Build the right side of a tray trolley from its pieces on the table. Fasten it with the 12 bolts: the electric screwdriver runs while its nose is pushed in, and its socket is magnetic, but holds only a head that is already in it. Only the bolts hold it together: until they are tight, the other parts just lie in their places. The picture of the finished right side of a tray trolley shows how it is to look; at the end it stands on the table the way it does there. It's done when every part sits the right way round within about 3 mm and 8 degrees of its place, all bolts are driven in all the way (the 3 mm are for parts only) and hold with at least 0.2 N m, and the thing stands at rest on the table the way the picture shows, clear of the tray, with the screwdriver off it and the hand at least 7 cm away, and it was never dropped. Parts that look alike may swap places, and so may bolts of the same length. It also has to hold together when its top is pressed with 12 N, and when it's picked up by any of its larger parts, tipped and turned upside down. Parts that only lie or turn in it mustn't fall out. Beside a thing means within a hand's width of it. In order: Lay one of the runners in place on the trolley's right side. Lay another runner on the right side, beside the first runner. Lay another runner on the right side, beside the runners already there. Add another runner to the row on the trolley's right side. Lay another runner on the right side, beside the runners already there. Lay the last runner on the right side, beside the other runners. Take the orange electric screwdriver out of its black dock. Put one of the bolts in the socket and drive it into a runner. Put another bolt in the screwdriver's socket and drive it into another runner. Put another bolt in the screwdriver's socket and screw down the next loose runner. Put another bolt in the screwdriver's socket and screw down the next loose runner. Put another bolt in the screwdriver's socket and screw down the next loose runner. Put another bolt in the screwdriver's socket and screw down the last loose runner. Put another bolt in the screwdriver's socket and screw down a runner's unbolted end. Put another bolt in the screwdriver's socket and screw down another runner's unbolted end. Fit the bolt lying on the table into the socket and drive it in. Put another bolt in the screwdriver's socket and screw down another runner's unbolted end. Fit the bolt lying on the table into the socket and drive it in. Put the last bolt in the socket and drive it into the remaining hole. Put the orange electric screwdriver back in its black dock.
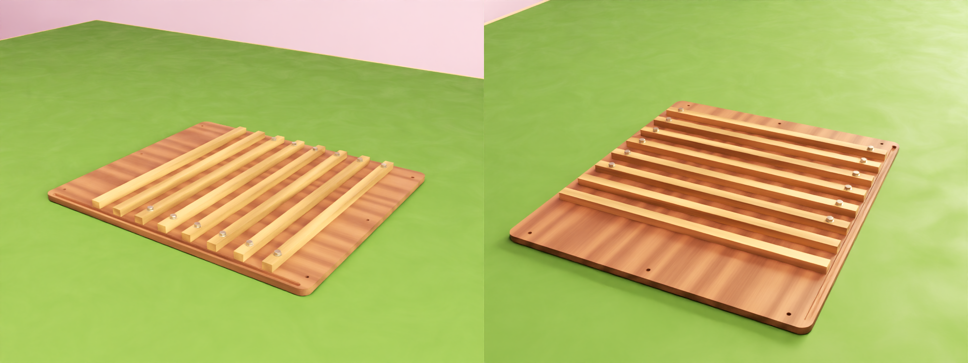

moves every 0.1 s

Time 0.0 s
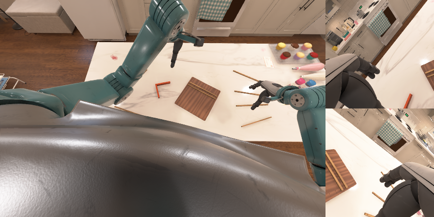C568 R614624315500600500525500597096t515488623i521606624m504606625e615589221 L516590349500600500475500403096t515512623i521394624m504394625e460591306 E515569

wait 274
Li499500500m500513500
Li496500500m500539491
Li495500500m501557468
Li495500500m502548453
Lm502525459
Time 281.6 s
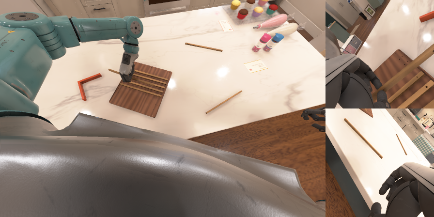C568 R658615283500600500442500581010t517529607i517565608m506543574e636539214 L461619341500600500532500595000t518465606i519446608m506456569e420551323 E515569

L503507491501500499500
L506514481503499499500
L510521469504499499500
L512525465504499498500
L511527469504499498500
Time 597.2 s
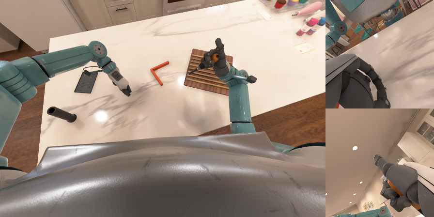C568 R531570317412485454469445578000t567594579i522540569m505534557e575603251 L450628321503600494421506561000t519461606i520449608m507455563e398555287 E496568

R470472471513494495500 L499498474497489502500
R467473468514493494500e505499499 L499497474497488502500
R467476467515493494500 L499498476497488502500
R466480466516493494500 L500498478496488502500
R464486465516493493500 L500498481496488502500
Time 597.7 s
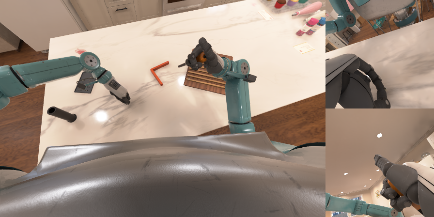C568 R512559299419508442453432556000t567594579i522540569m505534557e575604251 L450627308500599488409505541000t519461606i520449608m507455563e387553279 E496568

R464494465517492493500 L500498485496488502500
R465502467518492493500 L500498490496488502500
R466512469518492493500e496500506 L501498495496488502500
R468521471517493493500e505498506 L502498500496488501500
R471529474516493493500 L502497505496488501500
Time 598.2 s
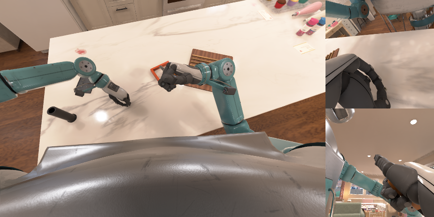C568 R494565281430537438438426526000t567594579i522540569m505534557e573603254 L450625304500598481402504519000t519461606i520449608m507455563e382552274 E496568

R474534478515493493500 L502497509496488501500
R475538480515494494500 L503498514496488501500
R477541482514494494500 L503499517496488501500e505497507
R479543485513494494500e497501499 L503498521496488501500
R480545487513495495500e504498504 L503498525497488501500
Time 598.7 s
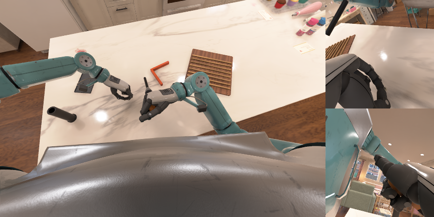C568 R482588271443558442429430500000t567594579i522540569m505534557e570604253 L452624313503597474400502497000t519461606i520449608m507455563e384551277 E496568

R482546488513495495500 L504498528497488501500
R483546488512495495500 L505498529497489500500
R483546489511495495500e494501501 L504498529497489500500
R484544490511496496500e498499507 L503499528497490500500
R487538493510497496500 L503499525497492500500
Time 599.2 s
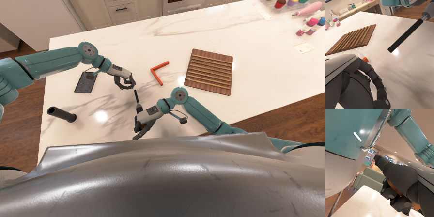C568 R473614266453573451424438480000t567594579i522540569m505534557e569604255 L454623328508595469403501477000t519461606i520449608m507455563e391552283 E496568

R490531495508497497500 L502499520498493500500
R493521496505498498500 L501499513499495500500
R496512498503499498500 L500500508
R499505499502500499500 L501500503500499500500
hold
